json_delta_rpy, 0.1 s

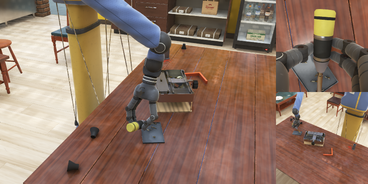R 556 -757 86, -9 -37 -92, -97 24 0, 31, tips 0 -26 177, 15 27 178, -15 27 178. Base. Camera 869 -1639 757, -30 82 -48, 94 35 1

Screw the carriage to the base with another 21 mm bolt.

{"arm": {"position": {"x": 0.0, "y": 4.1, "z": 2.8}, "rotation": {"roll": 0.6, "pitch": -0.8, "yaw": -1.3}, "grip": 0.11}}
